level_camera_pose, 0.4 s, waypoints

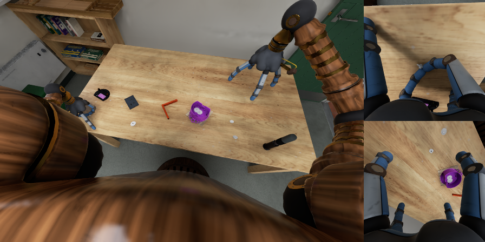R 370 490 468, 0 100 0, -98 0 18, 195, tips 0 -110 179, 109 0 179, 0 109 179, -109 0 179. L -707 821 443, 0 100 0, -84 0 -55, 0, tips 0 9 162, 139 0 164, 0 -9 161, -139 0 164. Base. Camera 820, 0 90 43, 100 0 0
R593623367500600500402500518195t500500500i500500500m500500500r500500500 L323705361500600500416500445000t500500500i500500500m500500500r500500500 B500500500

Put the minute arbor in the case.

Lt500497498i494500504m500505497r506500504
